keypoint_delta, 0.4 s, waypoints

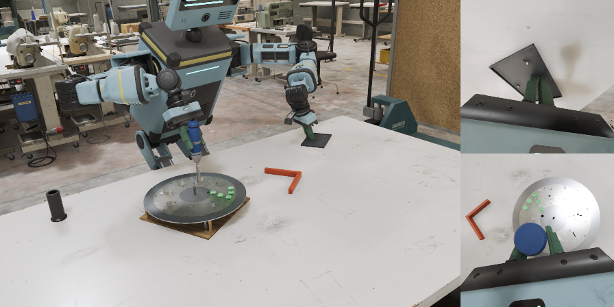R -133 457 1164, 34 86 -38, -74 0 -67, 34. L 299 628 1599, 30 94 13, -42 1 91, 6. Base. Camera 645, -2 39 92, 100 6 0

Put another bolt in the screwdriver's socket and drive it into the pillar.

R500504499475501479525501525 L500501500499500503503500495 B500500500
